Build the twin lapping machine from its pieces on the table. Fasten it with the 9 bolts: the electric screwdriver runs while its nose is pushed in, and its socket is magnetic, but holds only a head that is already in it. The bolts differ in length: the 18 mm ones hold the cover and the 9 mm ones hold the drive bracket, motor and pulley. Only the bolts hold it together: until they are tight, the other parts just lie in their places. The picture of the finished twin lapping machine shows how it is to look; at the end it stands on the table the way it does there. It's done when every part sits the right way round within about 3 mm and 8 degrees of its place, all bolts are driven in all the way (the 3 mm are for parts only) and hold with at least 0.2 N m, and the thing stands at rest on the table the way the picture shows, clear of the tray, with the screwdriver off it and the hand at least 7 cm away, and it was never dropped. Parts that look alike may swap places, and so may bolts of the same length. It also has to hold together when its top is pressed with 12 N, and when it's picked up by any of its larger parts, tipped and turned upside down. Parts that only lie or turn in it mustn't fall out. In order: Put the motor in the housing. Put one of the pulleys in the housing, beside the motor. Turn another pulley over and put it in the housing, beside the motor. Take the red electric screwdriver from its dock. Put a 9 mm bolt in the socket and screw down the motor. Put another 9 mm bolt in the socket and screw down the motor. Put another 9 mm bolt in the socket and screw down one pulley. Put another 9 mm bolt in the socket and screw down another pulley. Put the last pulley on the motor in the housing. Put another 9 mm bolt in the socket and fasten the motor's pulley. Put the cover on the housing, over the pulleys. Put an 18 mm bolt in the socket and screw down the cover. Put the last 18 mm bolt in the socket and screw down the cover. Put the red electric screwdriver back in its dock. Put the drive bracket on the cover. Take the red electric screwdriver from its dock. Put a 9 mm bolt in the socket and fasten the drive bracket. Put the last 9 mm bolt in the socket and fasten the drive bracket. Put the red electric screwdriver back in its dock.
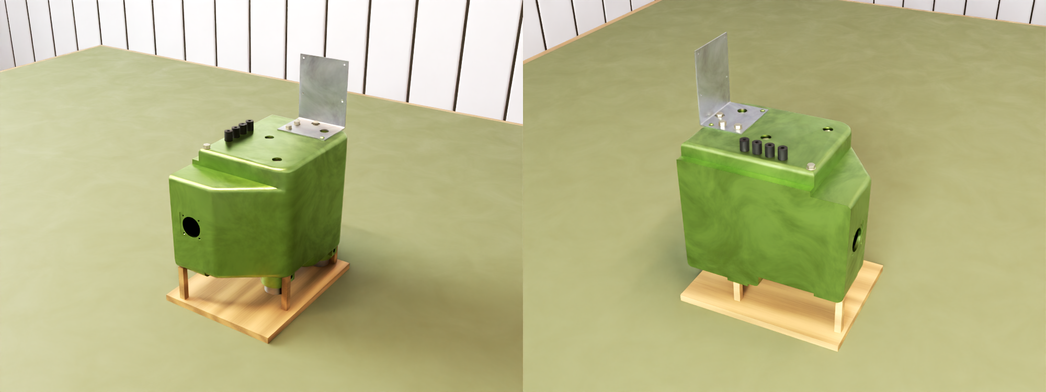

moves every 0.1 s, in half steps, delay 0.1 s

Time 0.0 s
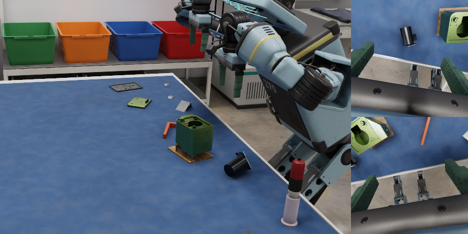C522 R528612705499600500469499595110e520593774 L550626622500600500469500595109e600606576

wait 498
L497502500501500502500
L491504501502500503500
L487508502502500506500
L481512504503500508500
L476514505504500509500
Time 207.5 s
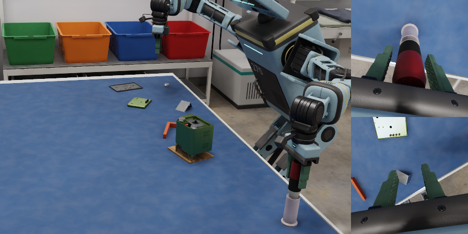C522 R488643800499600501512500599038e529593866 L595670555500600500469500595046e640616618

L500500500500500500460
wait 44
R500500500500502500500 L500498500
R497502500500508500500 L500492500
R494506499500520500500 L500484500
R493510500500534500500 L500470500
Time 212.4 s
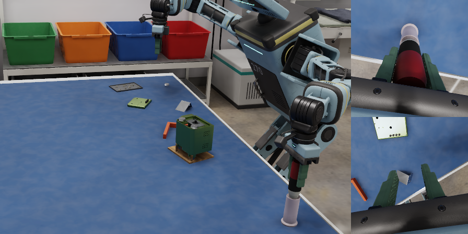C522 R488643800499600501515500599038e528593866 L595670555500600500469500595037e640616618

R488516501500548500500 L500456500
R484520499500562500500 L500448503
R482522498500570500495e495496489 L500444503
R480522497500570500500 L498444501
R479520495498570501500 L498444501500502500500
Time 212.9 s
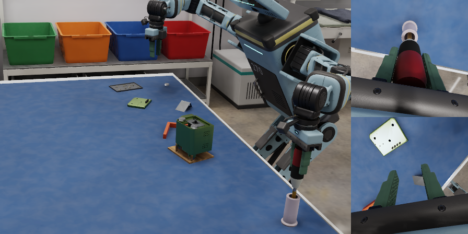C522 R485647800499600501555499584038e527593864 L595660555499600500469500595037e639613618

R482522496498572501500 L496448505500508500500
R482522496500572500500e493496487 L492454513501516502500
R483522497500572500500 L485462523503530500500
R482520496500572500496 L479474532503546500500
R482522498500572500500 L473482542504560502500
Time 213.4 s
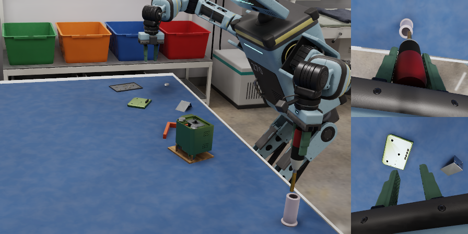C522 R479654799499600501597500523033e525593861 L593646558499600501482499598037e638609619

R480520497498572501500 L472486547506568505500
R480520497498572501500 L472488550506570505500
R482522498500572500500 L472490550506572505500
R482522498500572500500 L470490551505572506500
R482520498500572500495 L469490549503570508500
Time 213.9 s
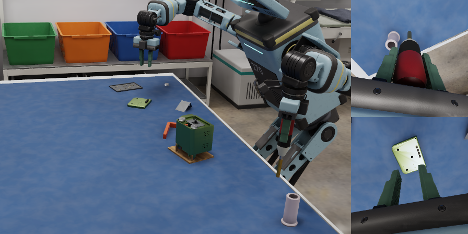C522 R474660798500600501589501455029e522595857 L585642571498600506545495589037e640610619

R482520498500572500500 L469490549504570509500
R480520497500572500500 L469488549506570508500
R480522497500572500500 L469488549504572509500
R480524497500572500500 L469490549503572510500
R482524498500572500500 L470490551504570512500
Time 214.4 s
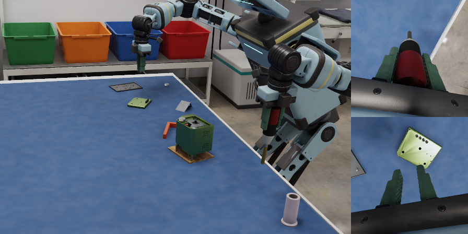C522 R469665797500600501546501411024e520596853 L577640583496599512588498547037e640611619

R482520498501570502496 L470488551504570512500e496492501
R482520498501570502500 L471488548502570513500
R480522497498572501500 L470488547502570516500
R483524497500572500500e492522489 L470488547503570515500
R483522497500572500500 L468486548502570516500e486490501
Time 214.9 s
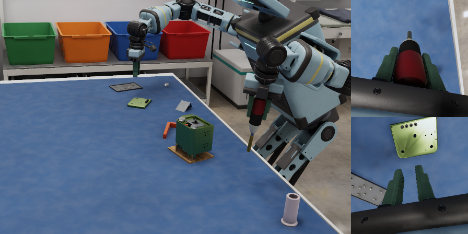C522 R464672797500600501472501404020e517598848 L568638599494598518596511474037e639610619

R480522497500572500500 L469486549502568516500
R481520494498572501495 L469486549501568519500
R483526497500572500500 L470492547501568519500
R482520498500572500500 L468488548501570519500
R482520498500572500505e492522486 L469488549500570520500e482490503
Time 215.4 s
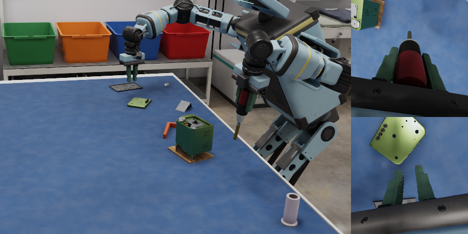C522 R459678795500600500417500444020e515602843 L560635612492597523556524421037e634608619

R480522500500572500500 L470488551500568520500
R482522498500572500500 L472486550501568522500
R479518495501572502494 L469486549499568523500
R482524496500570500500 L471490548499566523500
R483520497500568500500 L472490550500568524500
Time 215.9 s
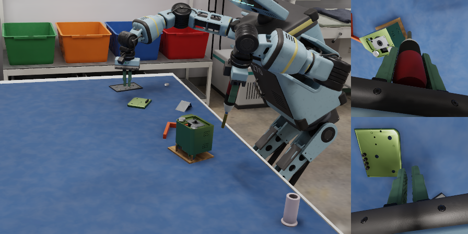C522 R453684795500600501401500511009e513607838 L551632626490595529490528404037e629606619

R486518498500562500500 L470488551499568526500e480490502
R488516497500550500500 L470488551499566526500
R492512499500534500500 L470488551499566526500
R496508501500518500500 L471492548497566527500
L471486548498566528500
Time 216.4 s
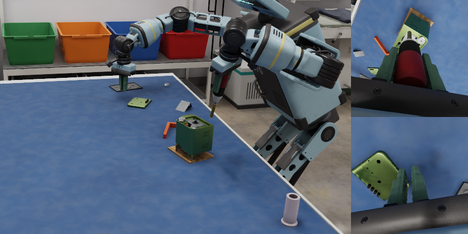C522 R450689794500600501419500559009e512610832 L543630640488593534429516432037e622605620

R501500502500502500500 L472486550498566528500e473492507
L470488551497566530500
L470488551498564531500
L469488549498564531500
L471490548496564532500
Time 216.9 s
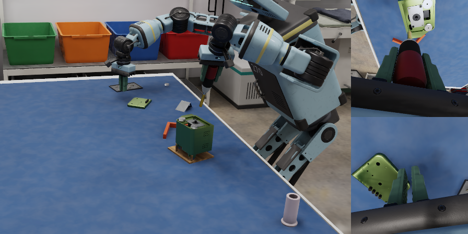C522 R449689794500600501421500562009e511611833 L535627654486591540401490488037e614604622

L469490549496564532500e467496509
R500500500 L471490548496562532500
L473490542497554530500
L479494532496542522500
L486492522497528517500
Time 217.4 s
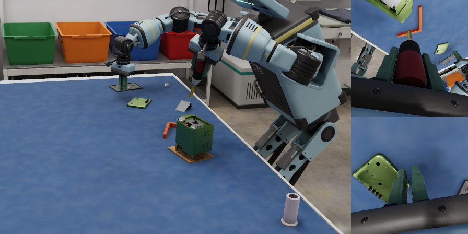C522 R449689794500600501421500561009e511610832 L527625667485588545418463544037e605604624

L492496513500518510500
L496496505501508504500
hold
hold
hold
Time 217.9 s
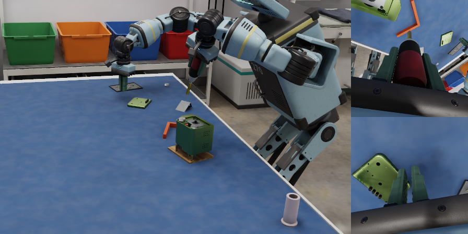C522 R449689794500600501421500561009e511610832 L525624671484587547429457556037e602604625

hold
B500498500
B500494500
B500489500
B500484500
B500479500
B500475500
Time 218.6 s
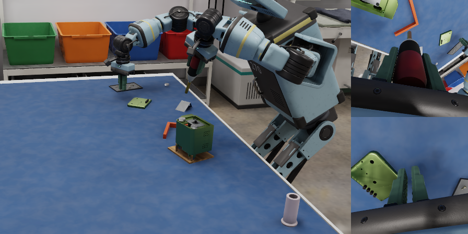C522 R448689798500600501421499561009e510610836 L523624675484587547429457556037e601604629

B500471500
B500468500
B500466500
B499465500
B499465500
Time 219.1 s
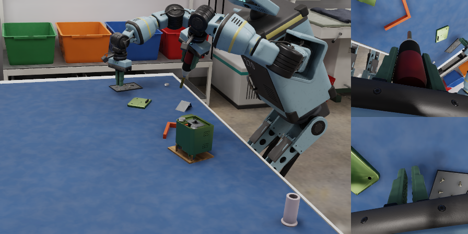C522 R443689814500600501421500561009e505610852 L518624691484587547429457556037e596604645

B500465500
B500466500
B500469500
B500472500
B500475500
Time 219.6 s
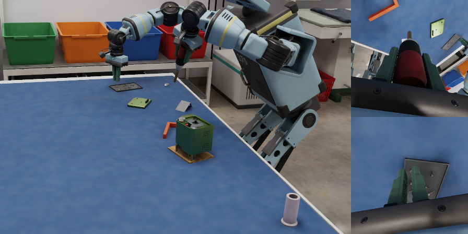C522 R437689832500600501421500561009e499610870 L512624709484587547429457556037e590604663

B500479500
B500484500
B500489500
hold
hold
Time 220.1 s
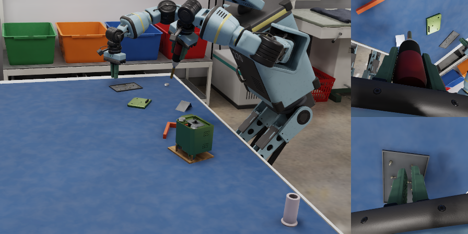C522 R434689842500600501421500561009e496610880 L509624719484587547429457556037e587604673

hold
hold
hold
hold
hold
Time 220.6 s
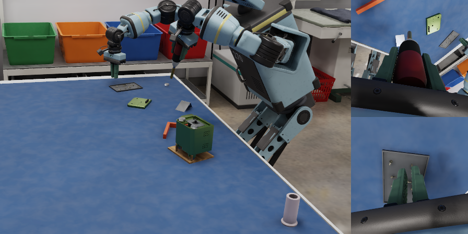C522 R434689842500600501421500561009e496610880 L509624719484587547429457556037e587604673

hold
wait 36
R501504502 L502500503
R504510505 L503502508
R505518506 L503506510
R504522505 L503508510
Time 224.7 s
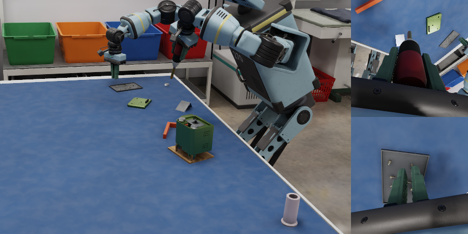C522 R434690842500600501421500561009e496611881 L510625720484587547429457556037e587604673

R502522503 L501508509
R501518502 L501508509
hold
R500502500
hold
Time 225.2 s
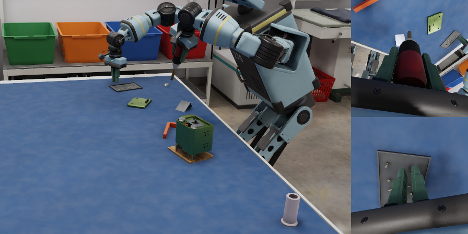C522 R435695843500600501421500561009e496613881 L510627722484587547429457556037e587605673

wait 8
R500502500
R498506501500504500500
R498510501500508500500
R500516503500510500500
R500518503500512500500
R500516503500510500500
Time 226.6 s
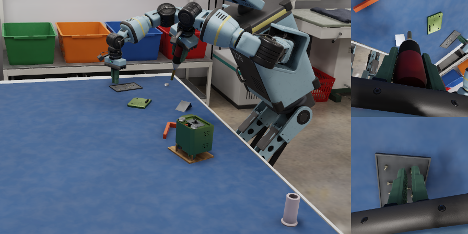C522 R435697843500600501424500565009e496614881 L510627722484587547429457556037e587605673

R500514503500508500500
hold
R500502500
hold
hold
hold
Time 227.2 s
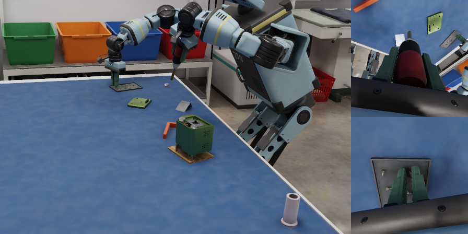C522 R434700844500600501428500570009e496616880 L510627722484587547429457556037e587605673

R500500500
R500502500
R500506500
R500510500
R500510500500500503500
R500510500
R501510502
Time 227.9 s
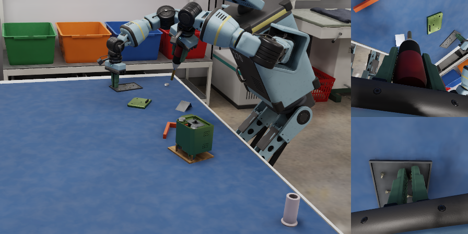C522 R434702844499600501428499570009e496617880 L510627722484587547429457556037e587605673

R500508500
R500500500
hold
hold
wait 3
R500500500500500500497
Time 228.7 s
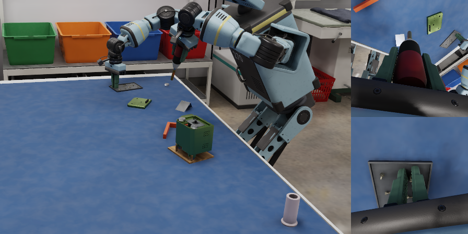C522 R434703844499600501428499570009e496618880 L510627722484587547429457556037e587605673

hold
R500500500500500500497
hold
hold
R500500500500500500504
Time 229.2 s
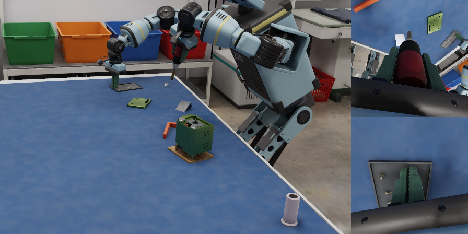C522 R434703844499600501428499570002e496618880 L510627722484587547429457556037e587605673

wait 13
R501498502
R501492502 L502496499500496497500
R502482499500498500500 L500496497501492494500
R503472493498494501500 L499494498503486493500
R508468487497486500500 L499494498506482491500
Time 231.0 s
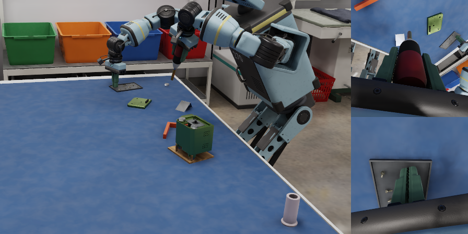C522 R435701844499600501428499569002e496616881 L510627722485587546427458554037e587605673

R517468476493470497500 L500492497506476488500
R525470462490456497500 L499490496504472485500
R532476455489444498500 L499490496504472485500
R535482450486436501500 L500492497505474486500
R536482447485434503500 L499496498505474486500
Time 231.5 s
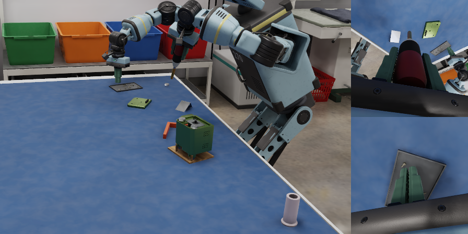C522 R440693835501600494409504542002e496612883 L510625721485587547412467533037e587604673

R537480446484432504500 L498500501505478489500
R539482445484432504500 L498504504504484492500
R542484445483434507500 L498506504503490493500
R542484445481434508500 L498506504
R540484446483434510500 L500506503500498500500
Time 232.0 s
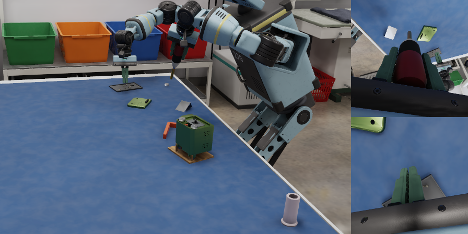C522 R451688820505598481403501478002e497612886 L509626721485587547405475516037e587604673

R539484445481434511500e499502496 L501502502500498500500
R539482445481434514500
R537480446480436517500
R539482448480436517500
R537480446478436518500
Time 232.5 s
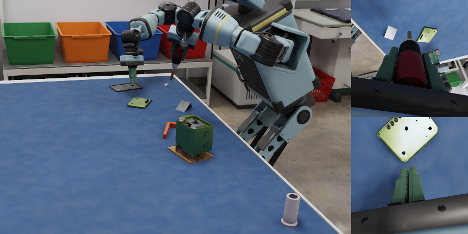C522 R461683805509594468436482426002e497613885 L509627722485587547404475515037e587604673

R537478446478438521500
R539478445476438522500
R539480445478438524500
R536482447477440526500
R536482447475442528500
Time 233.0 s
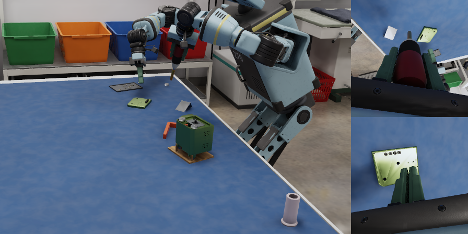C522 R472678790514589457494457410002e496616883 L509627722485587547404475515037e587604673

R537480446475442528500
R537480446475442530500e498510480
R536482447473444532500
R536480447475446533500
R537482446473446534500
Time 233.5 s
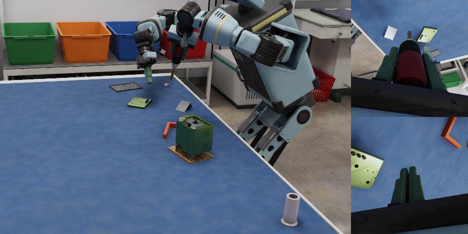C522 R481672775517582445554446436002e496620878 L509627722485587547404475515037e587604673

R537480446471446535500
R540480446472448537500
R539478445472450540500
R539480445472450540500
R536482447472454540500
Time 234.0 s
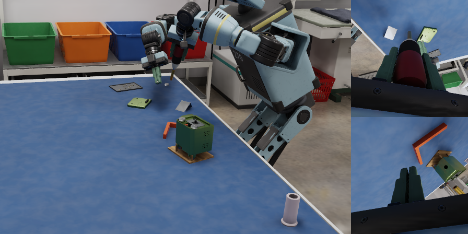C522 R492667760521573435592463487002e495625871 L509627722485587547404475515037e587604673

R534484448474458539500
R534486451477464534500
R529490455482474526500e501504467
R522496462489484515500
R512500476496492508500
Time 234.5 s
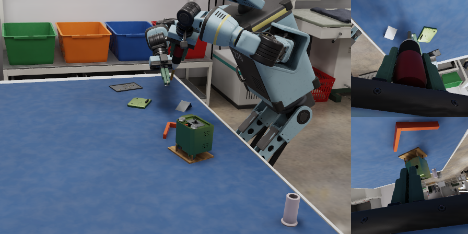C522 R501663745523565428596496527002e496629862 L509627722485587547404475515037e587604673

R505498486
R503500493
hold
hold
hold
hold
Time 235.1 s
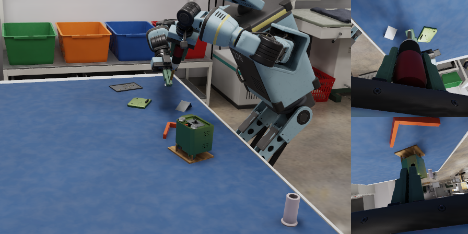C522 R503663741524565428595500531002e496629858 L509627722485587547404475515037e587604673

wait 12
R502494496
R501488492
R501486492
R503488493
R501492494
